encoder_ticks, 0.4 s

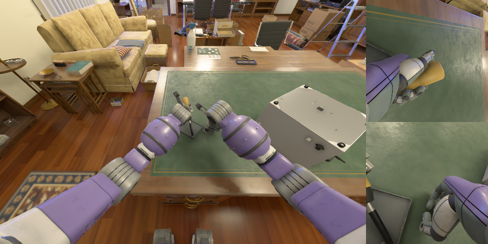R joints 57 24 -42 97 17 -94 90, 523 -121 12, -7 32 -95, 67 -69 -28, 2, tips 18 35 106, 18 59 108, 6 43 74, -10 40 66. L joints 59 1 -39 73 -1 -50 157, 669 -53 66, 70 -68 -20, -32 -55 77, 0, tips 66 -95 79, 21 -32 77, 5 -28 62, -11 -27 53. Torso joints 418. Base. Head 0 51. Camera 167 1 533, 63 0 -78, 1 -100 0
2702,2321,1565,3151,2245,979,3069,2,18,35,106,18,59,108,6,43,74,-10,40,66,2721,2065,1599,2874,2038,1482,3838,0,66,-95,79,21,-32,77,5,-28,62,-11,-27,53,418,0,0,2048,2053,2630

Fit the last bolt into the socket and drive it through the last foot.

2702,2322,1565,3152,2245,979,3069,2,18,35,106,18,59,107,6,43,74,-10,40,65,2735,2064,1604,2874,2051,1470,3826,0,64,-95,80,21,-32,73,5,-29,61,-11,-29,51,418,0,0,2048,2053,2629
